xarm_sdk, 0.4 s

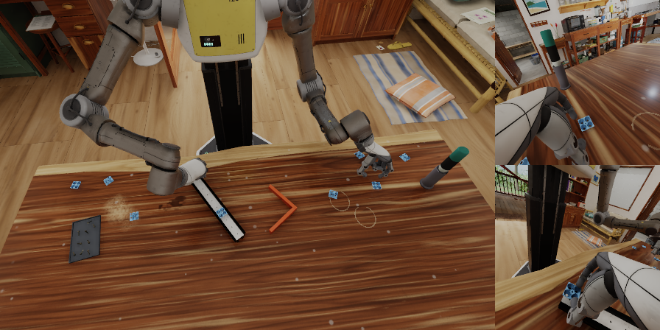R 449 -161 62, -27 -15 -95, -57 82 3, 11, tips 17 32 122, 18 70 124, 7 48 71, -11 45 64. L 522 502 38, 35 -7 -93, -17 -99 1, 25, tips 15 -22 123, 17 -79 124, 7 -47 80, -11 -44 71. Base. Camera 975 4 869, -56 4 -83, 10 99 -2
right.set_servo_cartesian([449.4, -161.3, 62.3, 178.3, -17.8, -144.9])
right.set_gripper_position(88)
right.move_thumb(16.6, 32.0, 122.3)
right.move_index(18.3, 69.9, 123.7)
right.move_middle(6.8, 48.0, 71.4)
right.move_ring(-10.7, 45.2, 63.7)
left.set_servo_cartesian([521.5, 502.1, 38.1, 179.2, -21.1, -9.3])
left.set_gripper_position(201)
left.move_thumb(15.0, -22.3, 122.6)
left.move_index(17.0, -78.7, 123.6)
left.move_middle(7.0, -47.3, 79.8)
left.move_ring(-10.5, -43.6, 71.1)
base.move(0.0, 0.0, 0.0)

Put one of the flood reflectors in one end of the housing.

right.set_servo_cartesian([449.4, -161.4, 62.2, 178.3, -17.8, -144.9])
right.set_gripper_position(0)
right.move_thumb(16.6, 35.2, 121.3)
right.move_index(18.4, 66.5, 122.4)
right.move_middle(6.9, 48.1, 71.4)
left.set_servo_cartesian([521.3, 504.4, 35.3, 179.4, -21.3, -8.6])
left.set_gripper_position(202)
left.move_thumb(15.3, -22.1, 122.6)
left.move_index(17.2, -78.7, 123.5)
left.move_middle(7.0, -47.4, 79.4)
left.move_ring(-10.5, -43.2, 70.7)
